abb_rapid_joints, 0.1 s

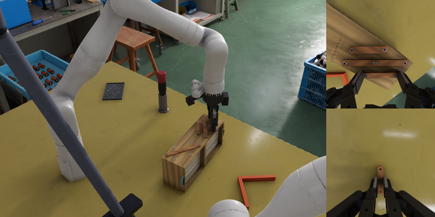R joints -47 49 19 91 -20 44 -11, 336 -773 26, 0 0 -100, 100 8 0, 12. L joints 29 38 -12 85 9 57 5, 484 21 141, 1 -1 -100, 75 67 1, 73. Camera -348 -544 945, 57 56 -60, 68 -73 -4
T_ROB_R: MoveAbsJ [-46.9,48.6,18.8,90.8,-20.4,44.0,-11.0], vmax, fine, tool0;
T_ROB_R: g_MoveTo 11.8;
T_ROB_L: MoveAbsJ [29.2,38.3,-11.7,84.9,9.0,57.1,5.1], vmax, fine, tool0;
T_ROB_L: g_MoveTo 73.4;

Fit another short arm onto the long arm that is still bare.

T_ROB_R: g_MoveTo 8.1;
T_ROB_L: MoveAbsJ [29.5,38.4,-11.4,85.1,9.3,56.7,4.7], vmax, fine, tool0;
T_ROB_L: g_MoveTo 67.6;
